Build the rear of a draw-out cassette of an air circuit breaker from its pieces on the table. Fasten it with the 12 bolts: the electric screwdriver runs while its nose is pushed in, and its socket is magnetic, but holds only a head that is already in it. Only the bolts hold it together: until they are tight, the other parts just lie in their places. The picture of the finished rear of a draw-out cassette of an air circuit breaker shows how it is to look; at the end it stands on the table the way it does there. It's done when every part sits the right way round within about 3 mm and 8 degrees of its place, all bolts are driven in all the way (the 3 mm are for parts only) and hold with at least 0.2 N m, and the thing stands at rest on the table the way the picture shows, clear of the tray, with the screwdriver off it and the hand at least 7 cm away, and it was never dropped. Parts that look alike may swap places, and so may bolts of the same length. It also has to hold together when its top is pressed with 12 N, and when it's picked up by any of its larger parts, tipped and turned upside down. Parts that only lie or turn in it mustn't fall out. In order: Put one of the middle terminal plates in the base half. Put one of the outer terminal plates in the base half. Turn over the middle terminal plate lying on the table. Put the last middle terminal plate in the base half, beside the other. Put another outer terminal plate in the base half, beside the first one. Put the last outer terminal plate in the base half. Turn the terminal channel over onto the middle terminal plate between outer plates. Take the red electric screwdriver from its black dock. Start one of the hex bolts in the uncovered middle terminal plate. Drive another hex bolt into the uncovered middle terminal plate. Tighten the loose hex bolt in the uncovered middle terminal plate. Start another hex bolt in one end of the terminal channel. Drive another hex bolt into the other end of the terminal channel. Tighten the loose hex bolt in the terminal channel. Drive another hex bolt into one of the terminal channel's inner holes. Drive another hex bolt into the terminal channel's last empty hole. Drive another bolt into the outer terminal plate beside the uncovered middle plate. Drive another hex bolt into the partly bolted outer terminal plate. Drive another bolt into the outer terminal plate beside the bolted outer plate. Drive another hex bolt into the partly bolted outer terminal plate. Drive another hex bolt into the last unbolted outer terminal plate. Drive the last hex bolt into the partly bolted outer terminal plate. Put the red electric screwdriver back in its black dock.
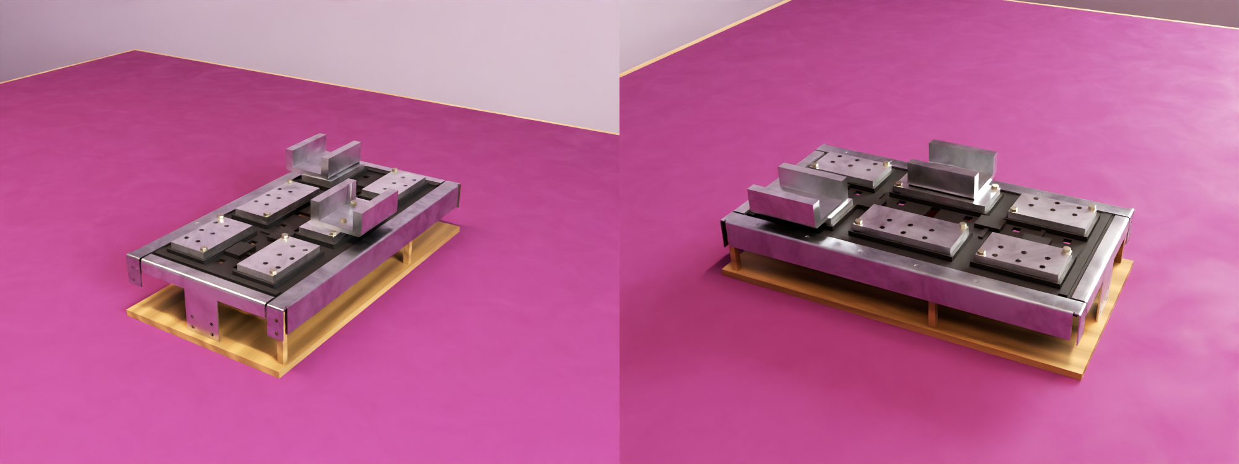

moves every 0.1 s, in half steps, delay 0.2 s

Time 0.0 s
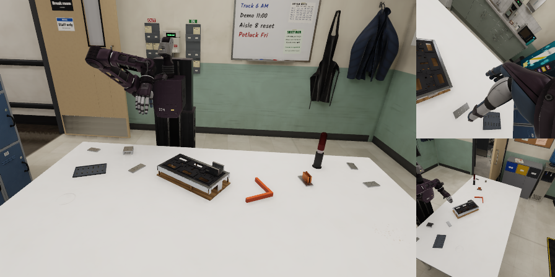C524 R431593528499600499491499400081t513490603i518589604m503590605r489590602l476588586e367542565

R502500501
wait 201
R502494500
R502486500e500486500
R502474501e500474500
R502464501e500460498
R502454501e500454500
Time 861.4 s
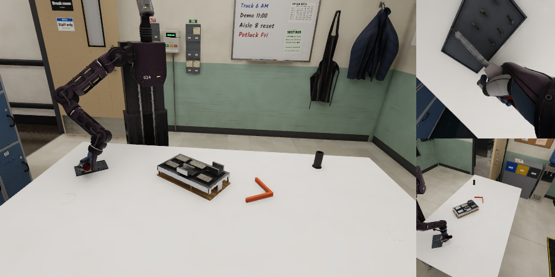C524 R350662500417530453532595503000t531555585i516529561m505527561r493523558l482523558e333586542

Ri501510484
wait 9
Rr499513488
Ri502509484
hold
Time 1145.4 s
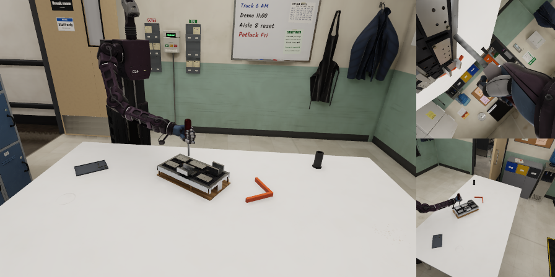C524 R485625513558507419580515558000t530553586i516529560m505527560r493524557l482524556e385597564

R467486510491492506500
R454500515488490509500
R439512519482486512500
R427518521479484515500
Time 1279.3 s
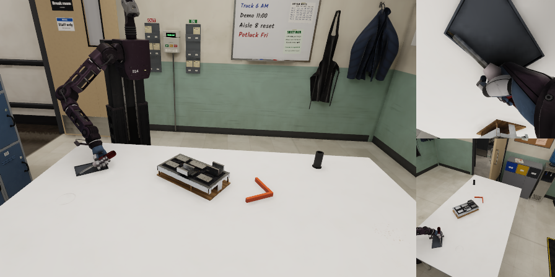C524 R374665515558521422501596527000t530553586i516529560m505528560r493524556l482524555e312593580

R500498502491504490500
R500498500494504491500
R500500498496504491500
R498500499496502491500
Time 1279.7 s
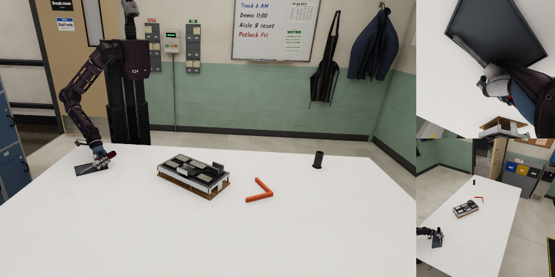C524 R374665515557514419505598520000t530553586i516529560m505528560r493524556l482524555e313597586

R498500500496502493500
R500500500498502492500
hold
hold
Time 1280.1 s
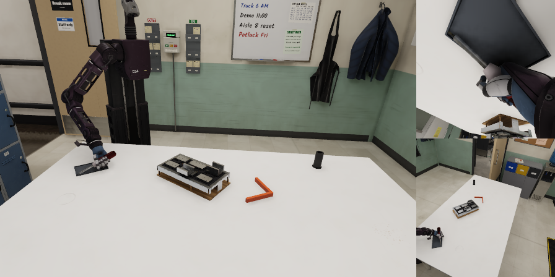C524 R374664514555509417509598516000t530553586i516529560m505528560r493524556l482524555e314599589

R500502500l500511481
hold
Re512520524
Rr499512490
hold
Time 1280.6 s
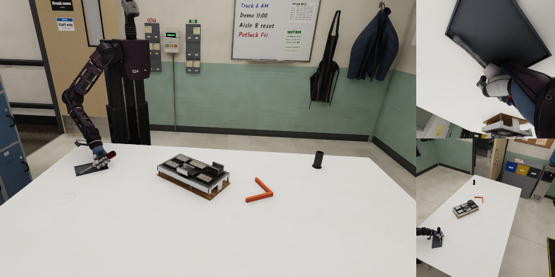C524 R374664514555508417509598516000t530553586i516529560m505527560r493524556l482524555e314600590

hold
hold
Rl499510482
Rr499511489
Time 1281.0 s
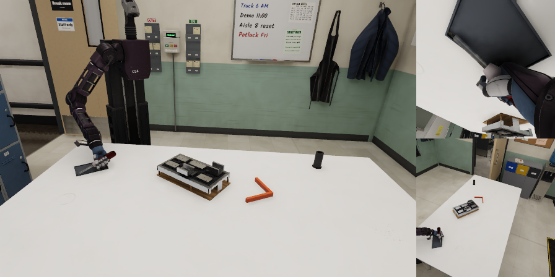C524 R374664514555508417510598515000t530553586i516529560m505527560r493525557l482524555e316603594

R502502501501498496500
hold
hold
R502500500
R502494501
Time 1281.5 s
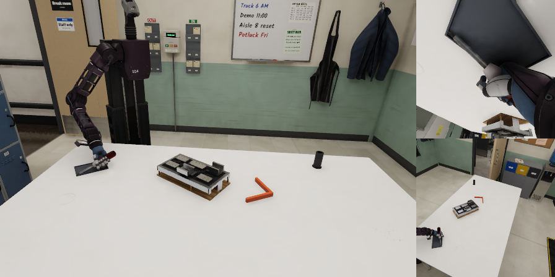C524 R374664514555507417510598515000t530553586i516529560m505527560r493524557l482524555e316603594

R503488503
R505480503r498511489
R507472503e494498510
R509470504
R508474506
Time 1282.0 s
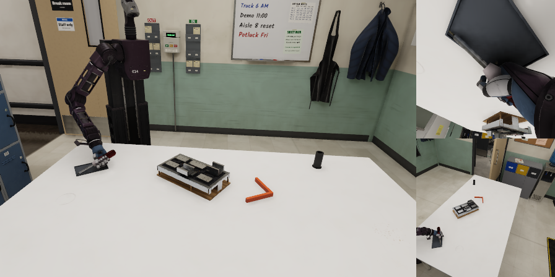C524 R374662515555508417511598516000t530553586i516529560m505528560r493524557l482524555e315603595

hold
R504492501
hold
Ri501509486
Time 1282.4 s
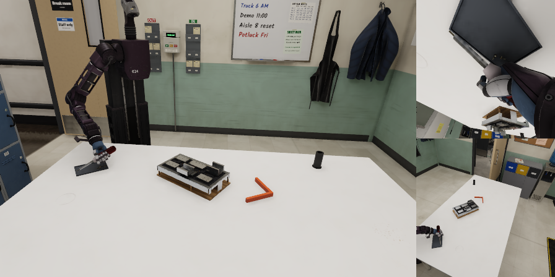C524 R375657515556507417511598516000t530553586i516529560m505528560r492524557l482524555e314603597

hold
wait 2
Rr499511489
hold
hold
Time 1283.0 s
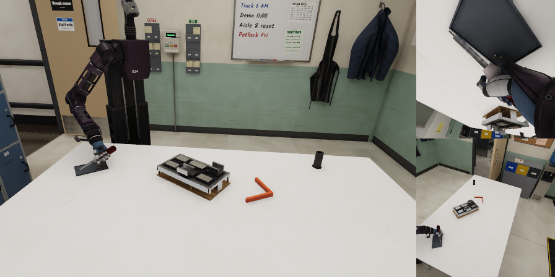C524 R375657515556507417511598516000t530553586i516529560m505528560r492524557l482524555e315603597

hold
hold
hold
hold
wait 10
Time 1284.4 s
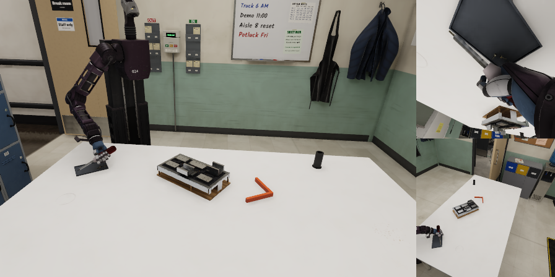C524 R375657515556507417511598516000t530553586i516529560m505528560r493524557l482524555e315603597

hold
Ri501509485
hold
hold
Rm499511490
Rl500511482
hold
hold
hold
hold
hold
hold
Rl499510482
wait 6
Rm500510490
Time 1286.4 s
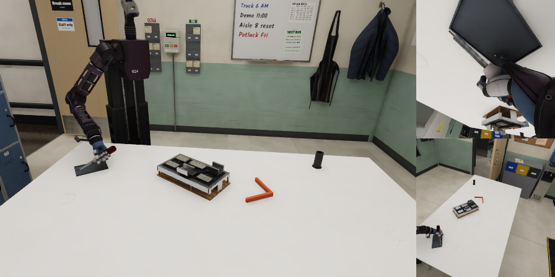C524 R375657515556507417511598516000t530553586i516529560m504528560r493524557l482524555e315603597

hold
R504498501
R509494504501498498500
R518486506502494491500
R525478509505490486500
R533470511506488480500l499511483
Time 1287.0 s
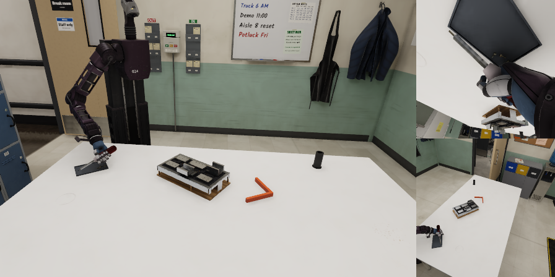C524 R376657516557506418513598516000t530553586i516529560m505528560r493524557l482524555e315603597

R542466513507484476500
R551462515506480472500
R558458517507478468500
R560458519507480468500r498511489e500426395
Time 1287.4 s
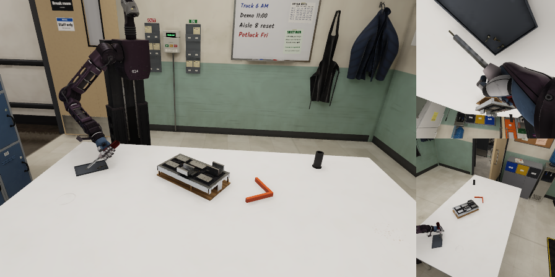C524 R384651518564500424526594521000t530553586i516529560m505528560r493524557l482524555e311597591

R559458515509480469500e515432400
R563456514512478471500
R565454513512476471500
R571452514513476470500
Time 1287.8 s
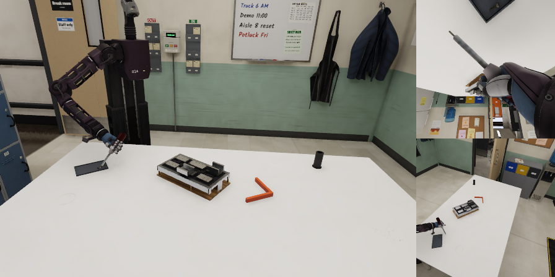C524 R396642521573487433543585530000t530553586i516529560m505528560r492524556l482524555e310585572

R575452511514476472500
R580452508517478475500
R591452503517480477500
R596456498520484481500
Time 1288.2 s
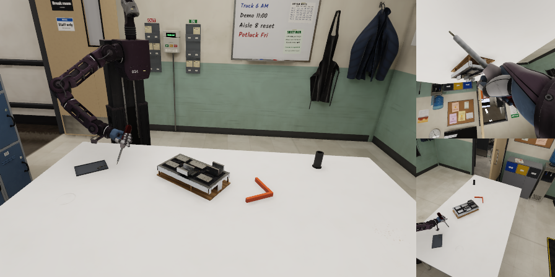C524 R410633524579478443553572545000t530553586i516529560m505528560r492524556l482524555e317579561

R599460491522488487500
R601464484525492492500
R604466479526498496500r499511489
R604472477525504502500
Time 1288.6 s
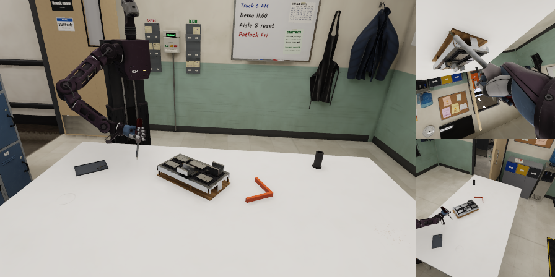C524 R429624523581475447556557560000t530553586i516529560m505528560r492524556l482524555e329580554

R601478474526508506500
R595484469527514510500
R594488463528518512500
R594492461528522516500
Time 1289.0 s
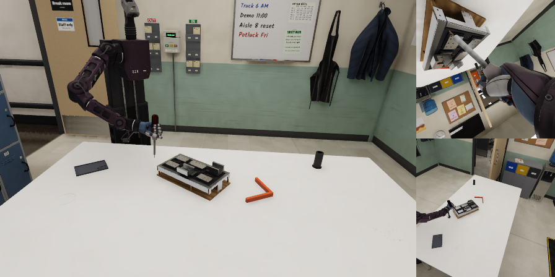C524 R450620517580486441558546567000t530553586i516529560m505528560r493524556l482524555e345580548

R593496459526524516500
R589500460526526516500
R582502464525526517500
R567502470522524515500
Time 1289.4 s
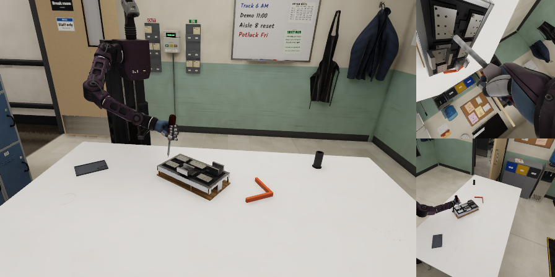C524 R469619508570505429564539566000t530553586i516529560m505528560r493524556l482524555e365578545

R553506473518522514500i502509486
R536510479513518511500
R522512487508512508500
R509516494505508505500
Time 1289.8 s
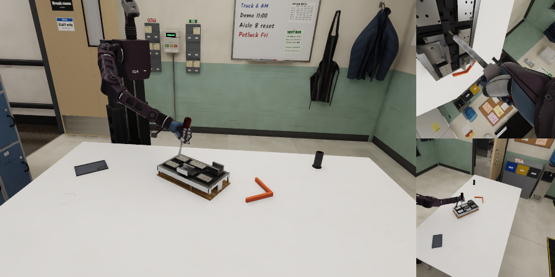C524 R482621501558521421570537561000t530553586i517529560m505528560r493524556l482524555e386571546

R500520498
R495524503
R493524506
R494520508i501509486
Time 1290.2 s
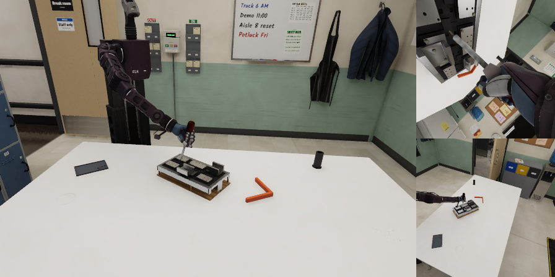C524 R484625499553525419572537559000t530553586i517529560m505528560r493524556l482524555e396569550

hold
hold
hold
hold
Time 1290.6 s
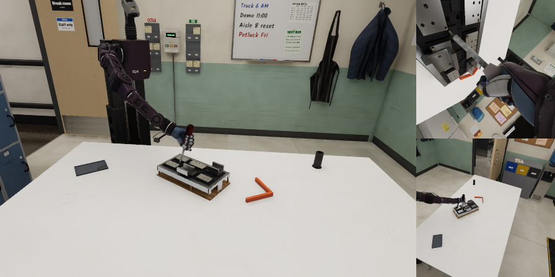C524 R483629499553525419572537559000t530553586i517529560m505528560r493524556l482524555e397571552

hold
hold
hold
hold
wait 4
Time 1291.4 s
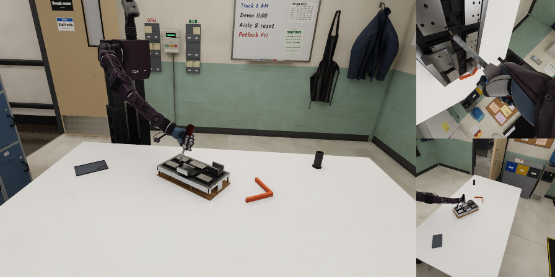C524 R483629499553525419572537559000t530553586i517529560m505528560r493524556l482524555e397571552

hold
hold
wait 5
R497498503
R492500502
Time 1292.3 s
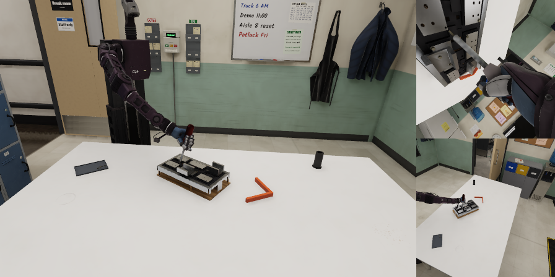C524 R483629499553525419572537559000t530553586i517529560m505528560r493524556l482524555e397571552

R492502502i501509486
R495502503
R497500505
R497500507
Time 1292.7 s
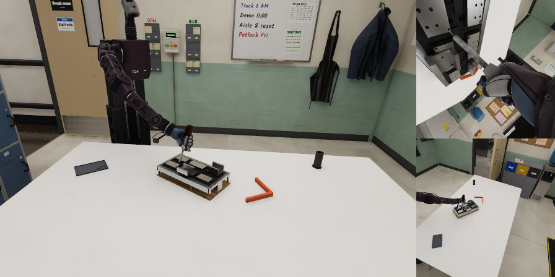C524 R482629499553525419572537559000t530553586i517529560m505528560r493524556l482524555e396571551

R499500504
R499500502
R499500502
Rr499511489
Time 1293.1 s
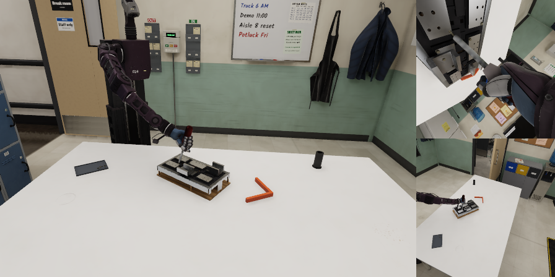C524 R482630499553525419572537559000t530553586i516529560m505528560r493524556l482524555e396572552

R499496504
R501496504
hold
hold
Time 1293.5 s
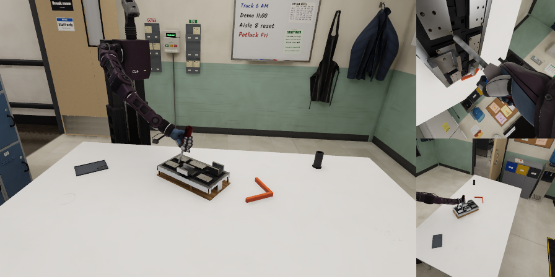C524 R482630499553525419572537559000t530553586i516529560m505528560r493524556l482524555e396572552

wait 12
Ri500509486
hold
R499498506502502500500
hold
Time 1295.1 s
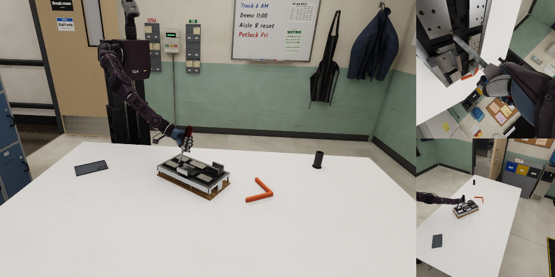C524 R482630499553525419572537559000t530553586i516529560m505528560r493524556l482524555e397572552

R499498506
hold
R501498506
R503498505i501509485
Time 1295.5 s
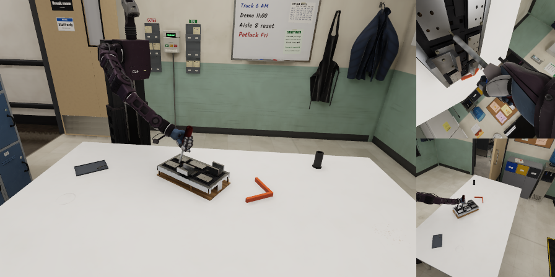C524 R482630499552525419573536558000t530553586i516529560m505528560r493524556l482524555e396572552

hold
R503498505
R503498503
R501498504500500498500m500511491
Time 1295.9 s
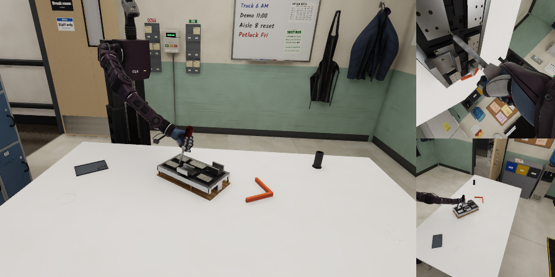C524 R482630499552525419573537558000t530553586i516529560m505528560r493524556l482524555e397572552

R491494504500500490500
R481490507502500481500
R477490506501500477500l499510484
R476490504500500475500
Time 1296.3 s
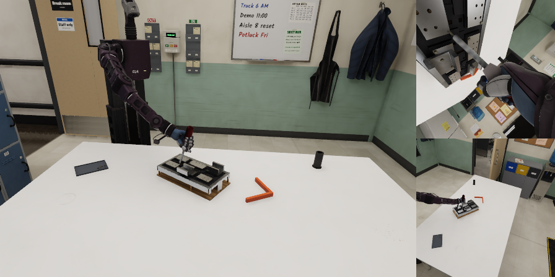C524 R482630499553524419573535558000t530553586i516529560m505528560r493524556l482524555e396573552

R476490504500500475500
R478492503499500480500i502509486m500510490
R484494500501502485500
R490496502500500492500
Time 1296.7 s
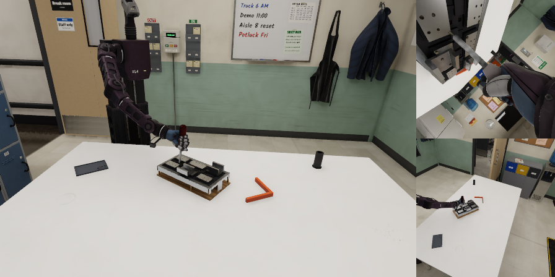C524 R478628499557515419578522558000t530553586i516529560m505528560r493524556l482524555e387578550

R494498501501500496500
Rr498511490
R499498502
hold
